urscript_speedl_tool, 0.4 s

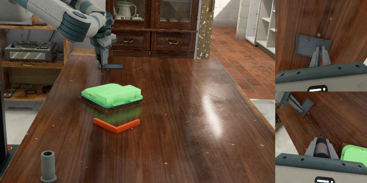R -163 517 1935, 2 87 49, 67 36 -65, 35. L -173 622 2269, 0 100 -1, -88 -1 -48, 10. Base. Camera 654, 1 33 94, 100 -4 0

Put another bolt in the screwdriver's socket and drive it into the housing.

speedl(in_tool([0.000, 0.000, 0.000, 0.00, 0.00, 0.00]), a=5) # right
rq_move(205) # right
speedl(in_tool([0.000, 0.013, -0.006, 0.00, 0.01, -1.73]), a=5) # left
rq_move(235) # left
set_base([0.000, 0.000, 0.000])
